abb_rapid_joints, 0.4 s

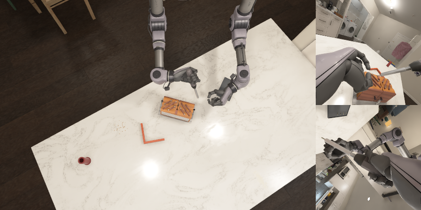R joints -5 -3 85 -83 85 -26, 409 -1 352, 66 70 27, -70 71 -12, 0, tips 64 96 78, 20 32 76, 5 29 63, -10 28 59, -27 39 71. L joints -5 4 93 78 -55 -9, 439 67 201, -4 -94 -35, -99 7 -7, 0, tips 15 -36 108, 22 -58 109, 5 -44 74, -11 -40 65, -27 -38 59. Torso joints 630. Base. Camera 820 -215 1358, -29 0 -96, 2 100 0
T_ROB_R: MoveAbsJ [-5.1,-2.9,85.3,-83.2,85.1,-26.2], vmax, fine, tool0;
T_ROB_R: g_MoveTo 0.0;
T_ROB_R: Set_thumb [64.3,96.5,78.4];
T_ROB_R: Set_index [20.4,32.3,75.9];
T_ROB_R: Set_middle [5.0,28.8,62.9];
T_ROB_R: Set_ring [-10.3,27.8,59.0];
T_ROB_R: Set_little [-27.2,39.4,70.8];
T_ROB_L: MoveAbsJ [-5.1,3.6,93.3,78.0,-55.2,-8.5], vmax, fine, tool0;
T_ROB_L: g_MoveTo 0.0;
T_ROB_L: Set_thumb [15.3,-35.7,108.2];
T_ROB_L: Set_index [21.8,-57.5,109.0];
T_ROB_L: Set_middle [5.0,-43.9,73.7];
T_ROB_L: Set_ring [-11.3,-40.1,65.2];
T_ROB_L: Set_little [-27.1,-37.7,58.9];
Set_torso [630.0];
Set_base [0.0,0.0,0.0];

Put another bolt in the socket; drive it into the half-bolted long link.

T_ROB_R: MoveAbsJ [-2.2,6.6,84.0,-82.4,76.3,-13.9], vmax, fine, tool0;
T_ROB_R: Set_thumb [64.9,95.2,80.2];
T_ROB_R: Set_index [20.4,32.6,70.5];
T_ROB_R: Set_middle [5.0,30.6,59.2];
T_ROB_R: Set_ring [-10.4,29.2,55.6];
T_ROB_R: Set_little [-27.2,39.6,68.9];
T_ROB_L: MoveAbsJ [-4.3,3.7,93.2,76.8,-57.1,-7.2], vmax, fine, tool0;
T_ROB_L: g_MoveTo 0.6;
T_ROB_L: Set_thumb [15.1,-35.6,108.3];
T_ROB_L: Set_index [21.5,-57.4,109.0];
T_ROB_L: Set_middle [5.0,-43.9,74.2];
T_ROB_L: Set_ring [-11.4,-40.0,65.2];
T_ROB_L: Set_little [-27.3,-37.6,58.8];
